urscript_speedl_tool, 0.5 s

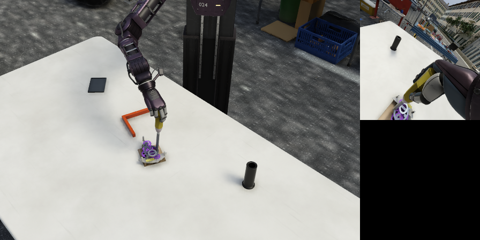R -64 965 1097, 12 99 -6, 49 -11 -87, 20, tips 13 13 104, 20 45 106, 6 48 106, -8 37 47, -18 35 43. Base. Camera 1164, 0 66 75, 100 -1 0

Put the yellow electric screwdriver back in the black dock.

speedl(in_tool([-0.023, -0.020, -0.007, -0.13, 0.14, 0.01]), a=5)
rq_move(239)
set_thumb([0.002, 0.002, 0.001])
set_index([0.000, 0.000, 0.000])
set_middle([0.000, 0.000, 0.000])
set_ring([0.000, 0.000, 0.000])
set_little([0.000, 0.000, 0.000])
set_base([0.000, 0.000, 0.000])
